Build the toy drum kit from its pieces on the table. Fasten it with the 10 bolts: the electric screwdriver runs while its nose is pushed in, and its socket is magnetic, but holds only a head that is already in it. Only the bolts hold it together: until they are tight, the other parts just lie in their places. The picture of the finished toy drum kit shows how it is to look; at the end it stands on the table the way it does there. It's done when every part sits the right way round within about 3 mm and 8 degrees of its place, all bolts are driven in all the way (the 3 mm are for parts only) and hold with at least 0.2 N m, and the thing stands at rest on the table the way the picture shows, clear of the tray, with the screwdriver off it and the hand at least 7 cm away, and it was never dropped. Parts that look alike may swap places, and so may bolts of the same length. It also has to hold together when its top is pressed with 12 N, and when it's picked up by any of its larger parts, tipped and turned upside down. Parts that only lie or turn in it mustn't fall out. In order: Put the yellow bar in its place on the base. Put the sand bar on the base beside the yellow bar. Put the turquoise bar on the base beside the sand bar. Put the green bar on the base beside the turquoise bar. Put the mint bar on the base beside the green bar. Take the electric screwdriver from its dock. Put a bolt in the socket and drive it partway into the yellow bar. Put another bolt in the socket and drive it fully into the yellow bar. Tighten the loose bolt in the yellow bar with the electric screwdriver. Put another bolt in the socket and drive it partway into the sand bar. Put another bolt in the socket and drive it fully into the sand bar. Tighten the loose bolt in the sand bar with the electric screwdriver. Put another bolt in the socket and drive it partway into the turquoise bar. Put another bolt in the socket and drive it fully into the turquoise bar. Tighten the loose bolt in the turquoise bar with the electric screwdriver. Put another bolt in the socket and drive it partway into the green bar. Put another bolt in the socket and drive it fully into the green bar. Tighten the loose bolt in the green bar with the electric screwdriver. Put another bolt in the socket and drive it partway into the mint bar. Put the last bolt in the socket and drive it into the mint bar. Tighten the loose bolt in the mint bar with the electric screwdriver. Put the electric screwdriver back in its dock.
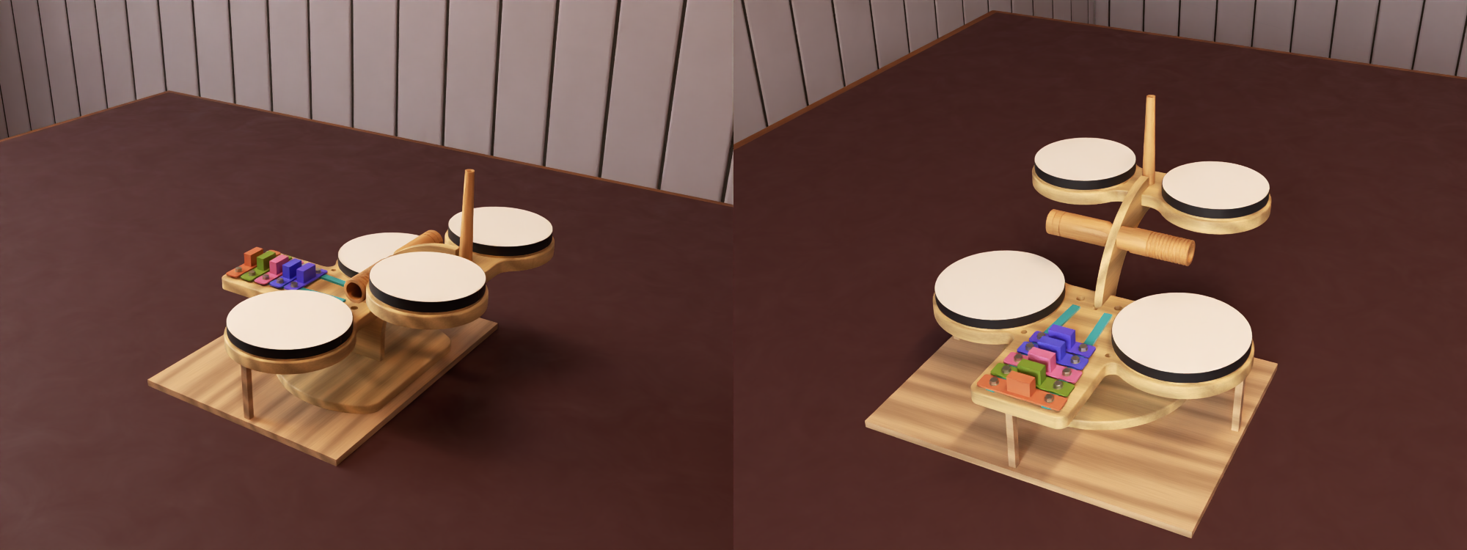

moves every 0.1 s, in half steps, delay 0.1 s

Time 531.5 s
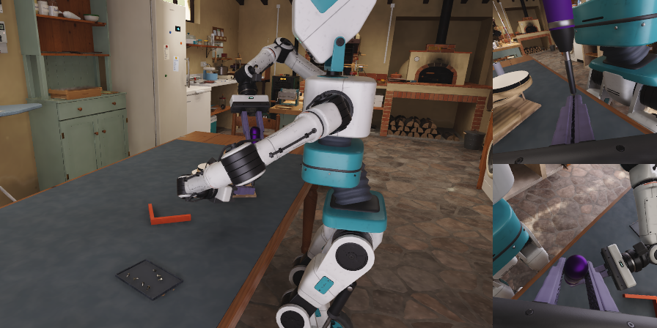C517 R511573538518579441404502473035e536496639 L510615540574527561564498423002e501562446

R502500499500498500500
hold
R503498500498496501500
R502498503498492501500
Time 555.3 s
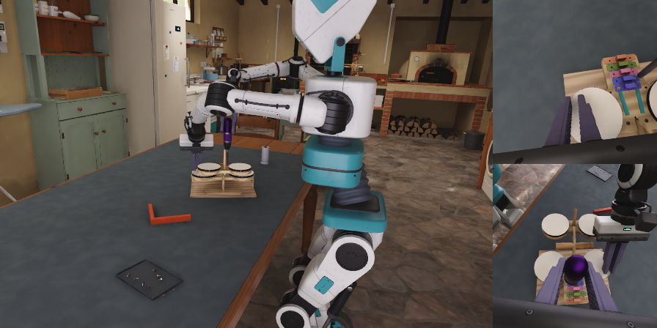C517 R483580615497579438400501507035e558514672 L454617606497587549599497511012e484533509

hold
hold
hold
hold
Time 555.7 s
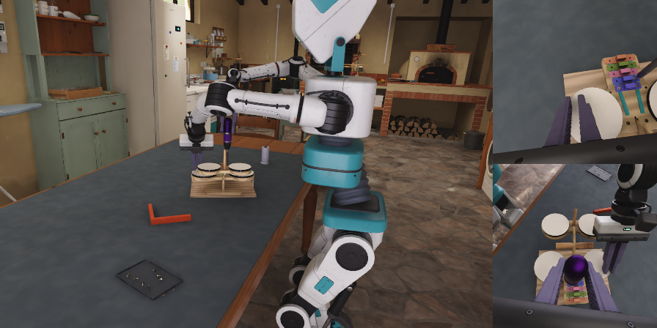C517 R483580615497579438400501507035e558514672 L454617606497587549599497511012e484533509

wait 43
R500494500 L502504499
R499484498 L502492499
R502470489500498500500 L501476492500506500500
R512458469500494500500 L500456473498518501500
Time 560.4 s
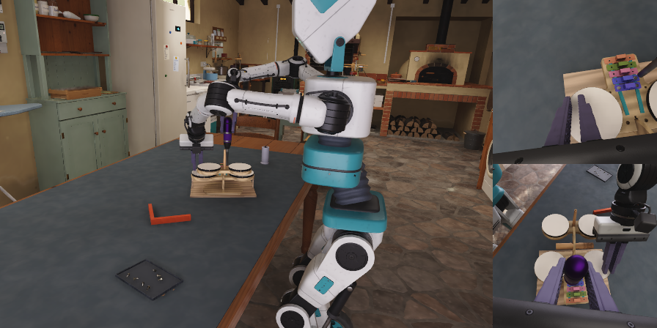C517 R483578614497578438400502507035e558512672 L454616606498588548599497511013e483532507

R522450446500490500500 L501446447496534501500
R529444429500486500500 L501438427493550500500
R533446416500484500500 L503438413493562500500
R533454411500482500500e483464470 L503442406491566502500
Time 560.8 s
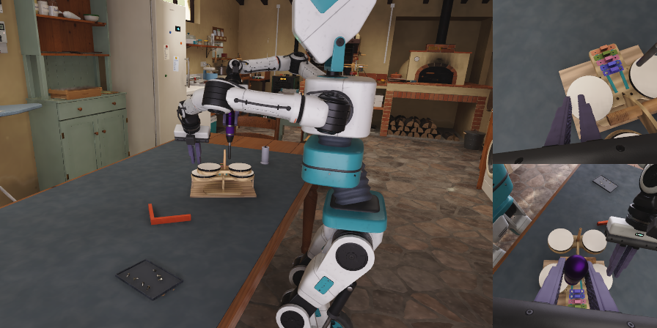C517 R488567602502579438400501498035e557506668 L454604593510589544598498482013e482530497

R535462407500482500500 L502450402490568503500
R536470404499482498500 L500454398491572504500
R537478403497480500500 L499462394491574504500e502484493
R537486403498480501500 L496470391492576506500
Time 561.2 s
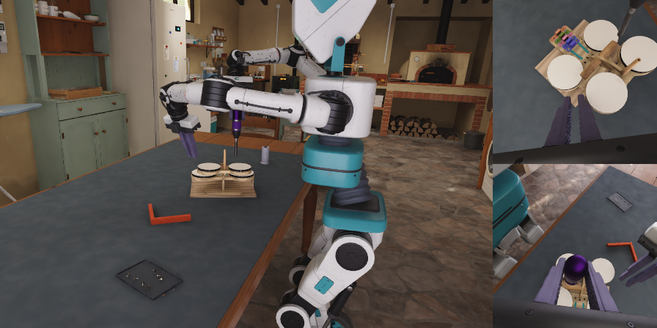C517 R496559581511579440401502485035e551500661 L453593571526592529576499435013e483527492

R537492403500482500500 L497476388492578506500
R537498403500482500500e462478449 L494484385493578508500
R536510404498480501500 L490494383494578509500
R535522407498480501500 L489500384496578511500
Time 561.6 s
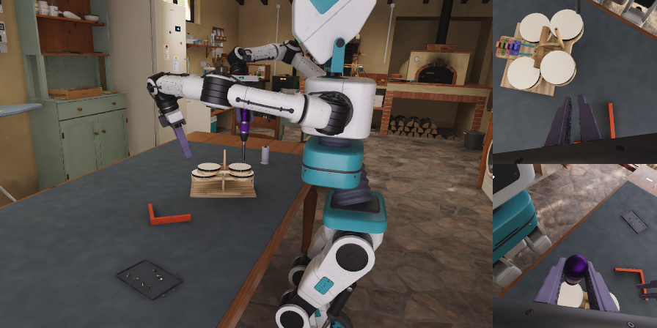C517 R504559559519579442405501470035e543496649 L451589547531595508529499404013e483525486

R535532412499482498500 L489504384497578510500e508488447
R529538421499486498500 L488506387500578510500
R520538440498490501500 L488510390502578509500
R511530467498494501500 L488514390502578509500
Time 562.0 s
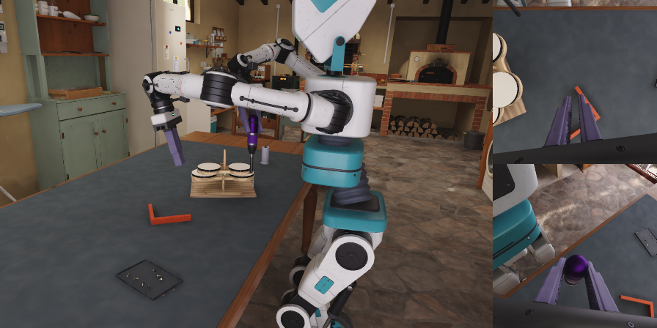C517 R511566541527579445409502458035e534498638 L448590523523597492471499404013e486524472

R503520490 L488516392503578508500e529500421
R500508500500500500500 L487520395506576508500
L487526398508576507500
L485530399506576505500
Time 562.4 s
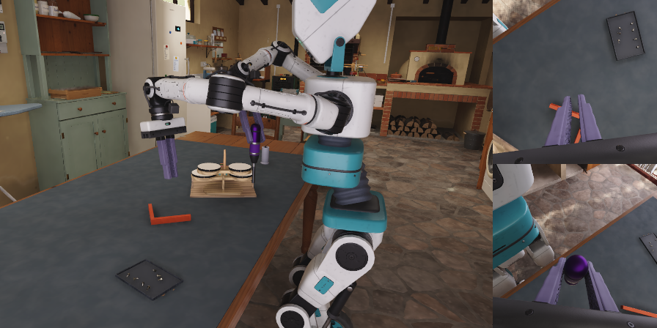C517 R512570538528579445410501457035e533499637 L445594500509599486423498436013e493526454

L485536402506574505500
L487542405507572502500e547520436
L489548408508570501500
L490552413508568501500
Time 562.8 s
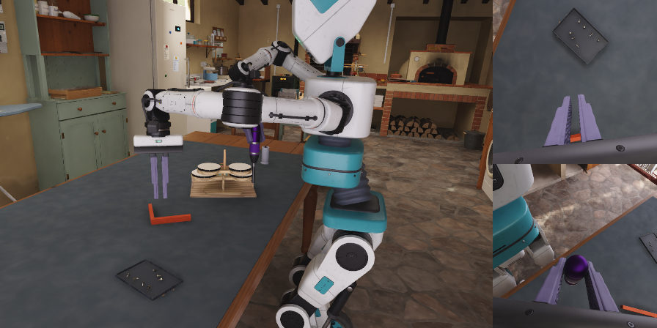C517 R511570538528579445410501457035e533500637 L443601481500599489402498480013e501529442

R498498501 L490558413507564500500
L493562416507562500500
L492566419508562497500
L492570422506560498500e512516489
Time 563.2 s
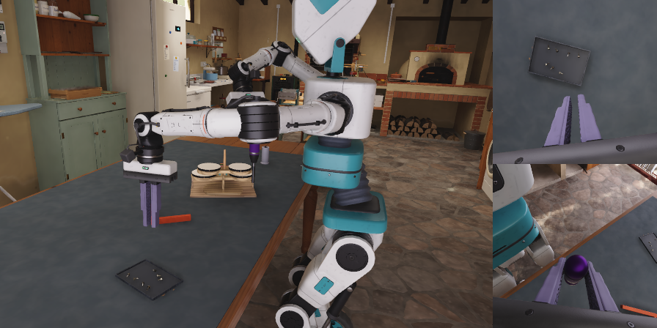C517 R511570538528579445410501457035e533500637 L441615461497600497406498534013e510537432

L493568430506554498497
L496562441504544499500
L498552457503532500500
L500538480502518499500
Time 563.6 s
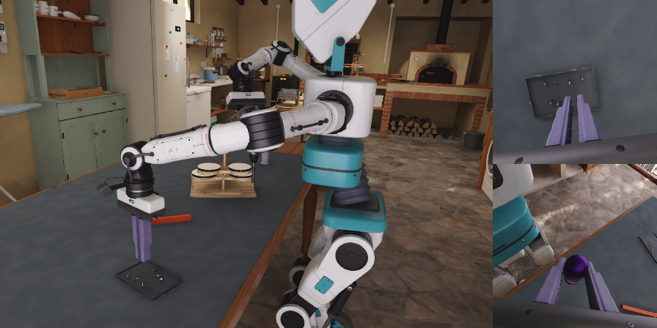C517 R511570538528579445410501457035e533499637 L440630446499600503424498565009e510540432

L499524496500506500500
L498510501
hold
hold
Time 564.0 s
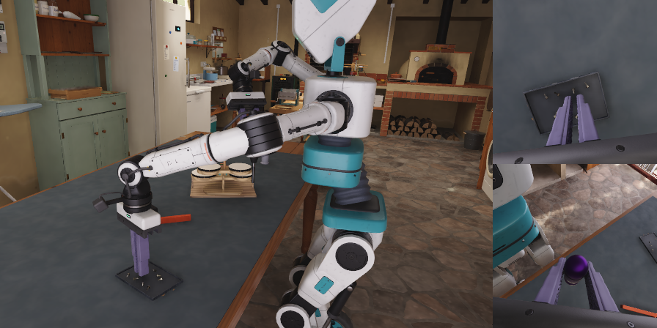C517 R511570538528579445410501457035e533499637 L440634445499600503428498569009e510541433

hold
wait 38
L499504498500502500500
L496508495500506500500
L496510495500506500500
